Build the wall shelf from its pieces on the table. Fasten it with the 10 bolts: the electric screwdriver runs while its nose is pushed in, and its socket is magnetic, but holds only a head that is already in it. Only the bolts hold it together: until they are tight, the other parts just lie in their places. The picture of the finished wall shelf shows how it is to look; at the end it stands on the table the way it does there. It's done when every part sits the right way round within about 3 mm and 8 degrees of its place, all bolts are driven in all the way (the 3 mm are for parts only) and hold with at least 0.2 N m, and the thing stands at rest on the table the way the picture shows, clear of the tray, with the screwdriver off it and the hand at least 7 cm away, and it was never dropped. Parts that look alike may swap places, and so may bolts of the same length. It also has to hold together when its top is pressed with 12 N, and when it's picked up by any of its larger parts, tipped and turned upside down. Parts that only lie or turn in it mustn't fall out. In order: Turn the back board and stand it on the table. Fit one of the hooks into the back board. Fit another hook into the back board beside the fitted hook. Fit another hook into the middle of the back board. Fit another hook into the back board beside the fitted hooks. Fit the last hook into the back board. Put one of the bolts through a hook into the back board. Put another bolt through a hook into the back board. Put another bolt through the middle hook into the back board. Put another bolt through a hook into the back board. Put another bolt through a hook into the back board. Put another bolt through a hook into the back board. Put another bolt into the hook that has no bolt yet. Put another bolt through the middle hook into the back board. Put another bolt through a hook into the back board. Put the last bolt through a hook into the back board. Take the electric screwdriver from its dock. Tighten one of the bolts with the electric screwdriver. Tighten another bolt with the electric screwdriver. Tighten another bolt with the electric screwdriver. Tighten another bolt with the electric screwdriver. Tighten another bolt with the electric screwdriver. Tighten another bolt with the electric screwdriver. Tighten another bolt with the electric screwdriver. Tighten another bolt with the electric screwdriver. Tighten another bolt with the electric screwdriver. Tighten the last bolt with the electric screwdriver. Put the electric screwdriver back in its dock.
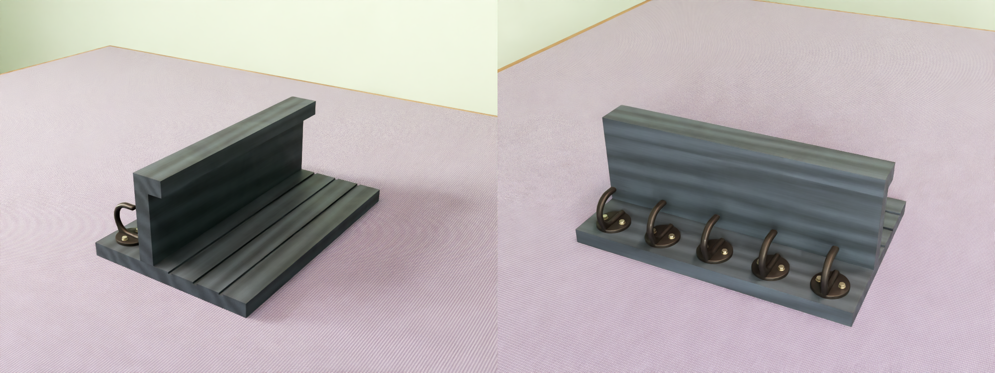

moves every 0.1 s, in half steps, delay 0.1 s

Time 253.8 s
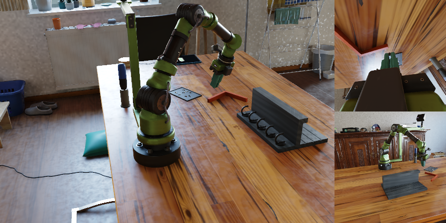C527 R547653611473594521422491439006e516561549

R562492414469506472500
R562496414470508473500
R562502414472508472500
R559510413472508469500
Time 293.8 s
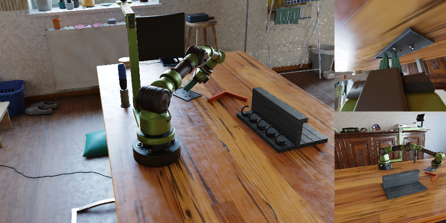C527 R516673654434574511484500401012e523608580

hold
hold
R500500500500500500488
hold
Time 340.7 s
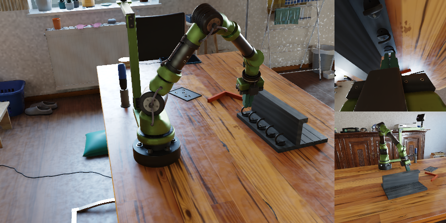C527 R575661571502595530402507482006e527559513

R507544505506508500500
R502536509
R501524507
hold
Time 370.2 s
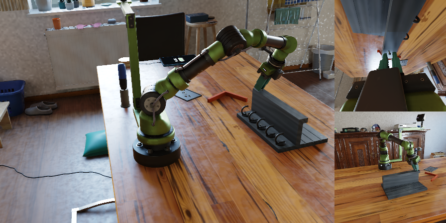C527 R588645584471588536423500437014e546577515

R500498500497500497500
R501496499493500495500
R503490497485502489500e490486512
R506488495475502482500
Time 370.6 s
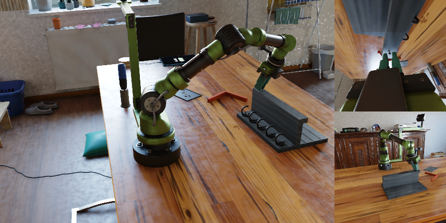C527 R588645583473590533422500437013e545576516

R508486490466502472500
R510486488458502466500
R510488488453502464500
R509492489455502465500
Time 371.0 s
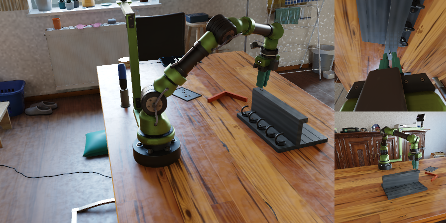C527 R590642581494600508421500438013e539570523

R508496490462502470500
R506498492471500477500
R503498494482500486500
hold
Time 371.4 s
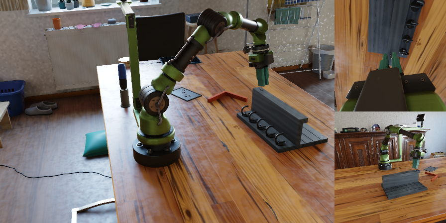C527 R592641579513598482421500439013e533566533

R500502500499500499500
R500502500
hold
hold
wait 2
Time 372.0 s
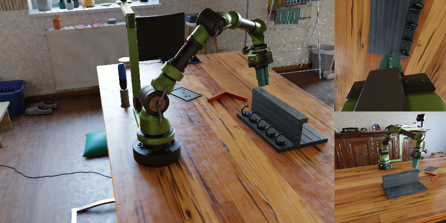C527 R592641579515597481421500439013e532566534

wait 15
R500500500497500497500
R500500500490500492500
R500500500481498485500
R500500500469498475500
R499498501458496466500
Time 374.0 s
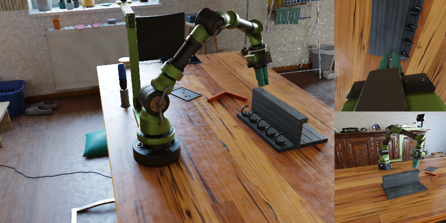C527 R592641579520594474421500439013e531566537

R497498503451496461500e479516566
R496500504452496462500
R496502504460498468500
R497506503471498477500
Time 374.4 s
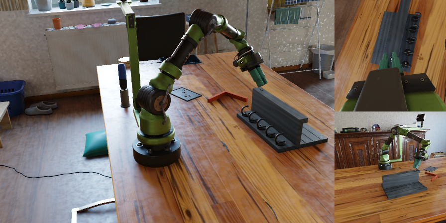C527 R591641580544573447423500436013e526569550

R499512501485498487500
R499514499493500495500
R500514497
R501510499500500500500
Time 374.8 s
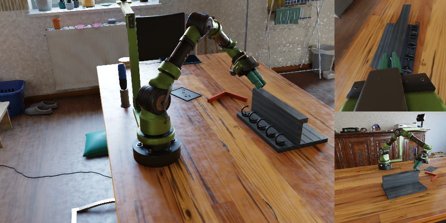C527 R591643580552559438423500436013e525572557

hold
R500502500500500500487
hold
hold
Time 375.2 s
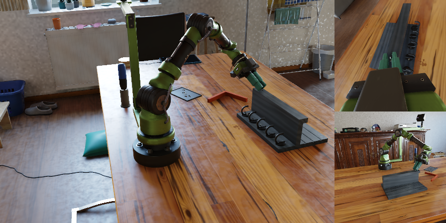C527 R591644580552559438423500436013e525573557

hold
hold
hold
hold
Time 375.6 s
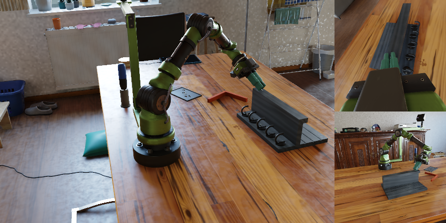C527 R591644580552559438423500436006e525573557

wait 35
R500498500
R500492500
R499486499500500503500
R493478495504502513500
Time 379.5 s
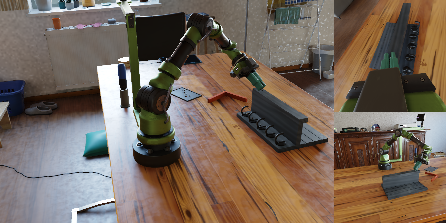C527 R591644580552559438423500436006e525573557

R486474488510506526500
R477482478519510542500
R470492468529514552500
R467508457539518554500
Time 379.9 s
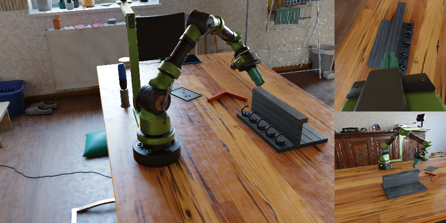C527 R588639577537572441422490438006e525569551

R468520450547524552500
R470532446556528544500
R475536447561534531500e511476390
R480542448561542520500
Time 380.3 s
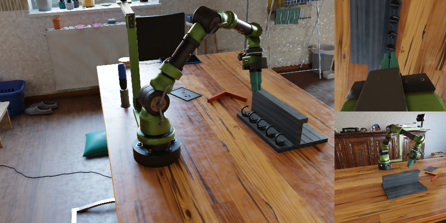C527 R581643567499595467418480446006e529564534

R485546451559546508500
R496550460554552497500
R503552470547554489500
R509552483537548488500
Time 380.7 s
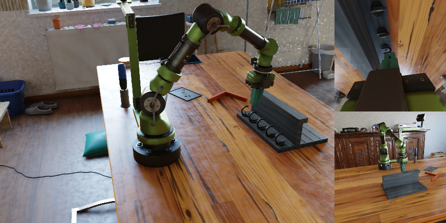C527 R578653557489599513405493469006e527559513

R513550496527540488500
R512548508515524492500
R509544513506512495500
R504536513
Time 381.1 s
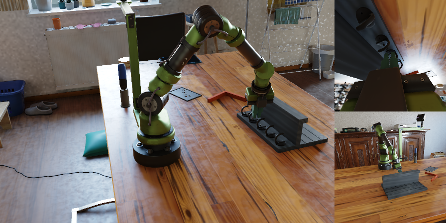C527 R580664556503594534400504497006e527560506

R500526508
R501514504
hold
hold
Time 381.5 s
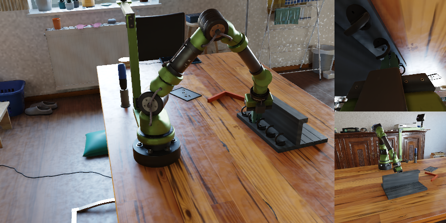C527 R581670558505594535400505499006e531562507

hold
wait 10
R499502501
R499504501
R499506501
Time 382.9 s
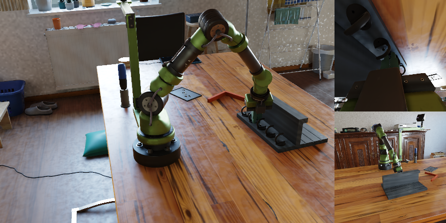C527 R581670558505594535400506499006e531562507

hold
R500502500
R500502500
hold
hold
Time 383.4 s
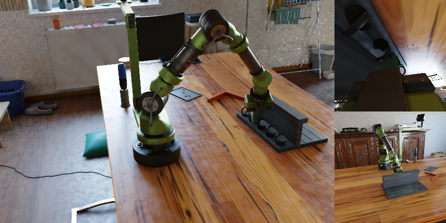C527 R581671558505594535400506499006e531562507

hold
hold
R500502500
hold
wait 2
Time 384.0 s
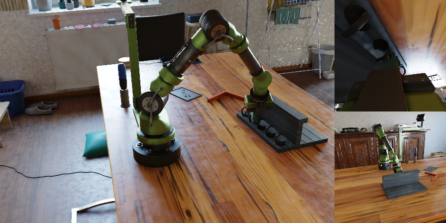C527 R581671558505594535400506499006e532563507

hold
hold
hold
hold
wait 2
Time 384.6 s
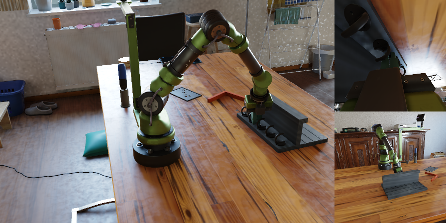C527 R581671558505594535400506499006e532563507

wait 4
R500500500500500500514
R500500500500500500504
hold
hold
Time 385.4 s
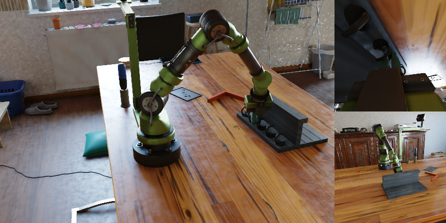C527 R581671558505594535400506499018e532563507

hold
hold
hold
hold
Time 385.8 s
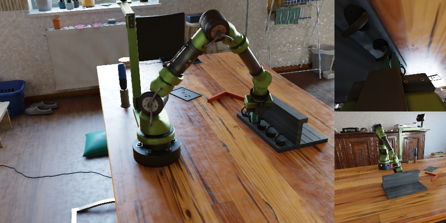C527 R581671558505594535400506499010e532563507

hold
hold
hold
hold
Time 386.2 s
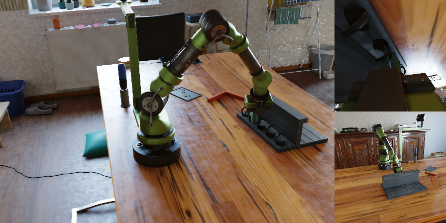C527 R581671558505594535400506499010e532563507

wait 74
R500496500
R500492497
R500482494
R499470490
R495460488500498500500
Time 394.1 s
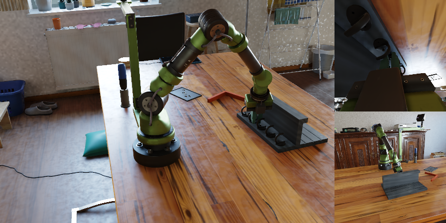C527 R581669557505594535400506499010e530562507

R490456492500496500500
R481458509499490501503
R469464531497484503500
R459478556497478503500e491492517
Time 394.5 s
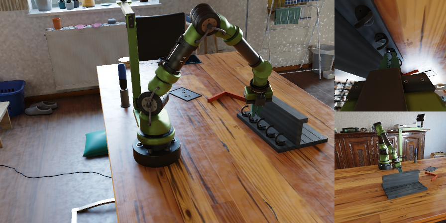C527 R578660556504594534400505496010e524557507

R453492576497474503500
R448502585498470504500
R447504587498468504500
R444508587498470504500
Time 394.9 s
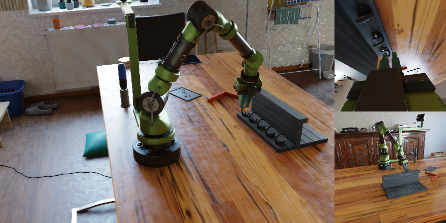C527 R569658571495595532403503477013e524557512

R444512587500470503500
R445514588501470504500
R445514588501470504500e532528544
R447514587501470504500
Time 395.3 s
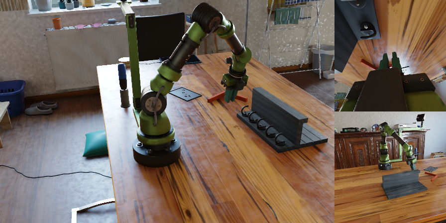C527 R557660590486594529410500456013e528560521

R450514584503470506500
R451514586504470504500
R451516588504472504500
R449516590505472506500
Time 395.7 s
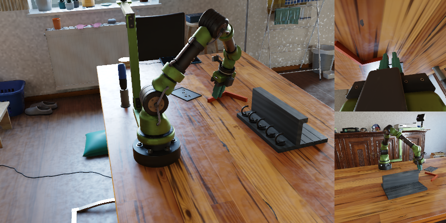C527 R546663608476593526422498437013e534567533

R448516588505472506500
R447516587507470505500e513552564
R444516587508470506500
R444518581508474506500
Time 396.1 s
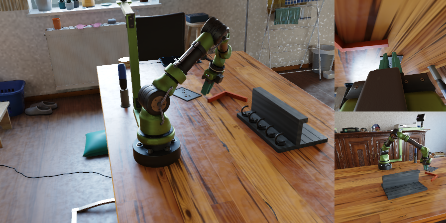C527 R535667627467592523438497422013e537577547

R444522573508476506500
R452520557507482505500
R461516541504488502500
R475508526503494500500
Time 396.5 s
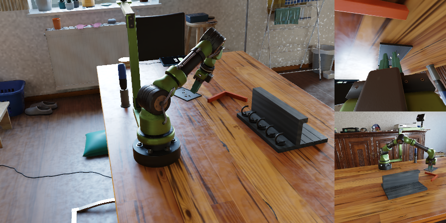C527 R524671642459589521453499412013e536588560

hold
R499500501
hold
hold
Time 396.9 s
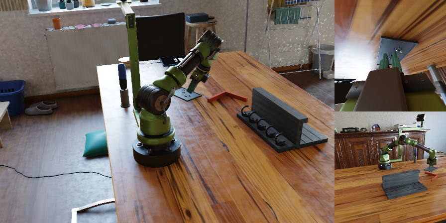C527 R520672646458589521456500410013e535590563

hold
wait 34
R499500501
R494500505
R487500509
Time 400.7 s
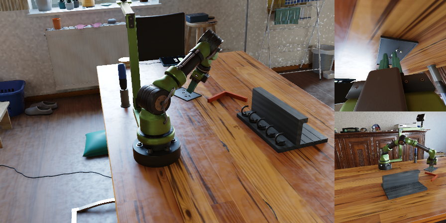C527 R520672646458588521455500411013e535590563

R475500517
R465500524
R466502523
R474504519
